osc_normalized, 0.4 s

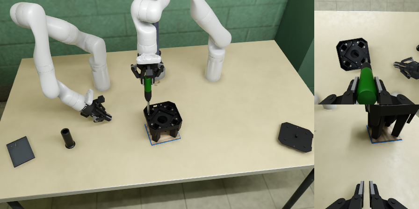R 359 -294 60, 0 69 -72, 100 0 0, 10. L 419 -86 341, 1 -2 -100, 0 -100 2, 31. Camera 1292 -143 1121, -68 7 -73, 12 99 -1

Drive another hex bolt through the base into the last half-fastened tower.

[0.000, 0.000, 0.000, 0.000, 0.000, 0.000, 0.77, -0.001, 0.005, -0.016, 0.000, 0.000, 0.000, 0.51]
